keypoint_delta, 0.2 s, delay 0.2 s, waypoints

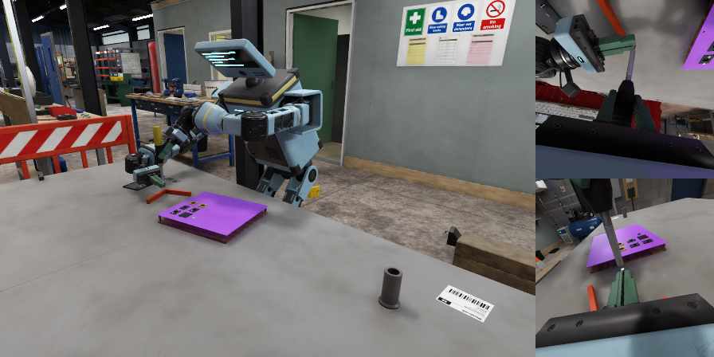R -437 452 1256, 76 25 -60, -62 0 -79, 2. L -429 326 1250, -58 70 -41, 57 0 -82, 30. Base. Camera 523, 0 32 95, 100 0 0

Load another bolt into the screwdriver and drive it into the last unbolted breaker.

R501499499496500497502500504 L501508497481500526515500478 B500500500
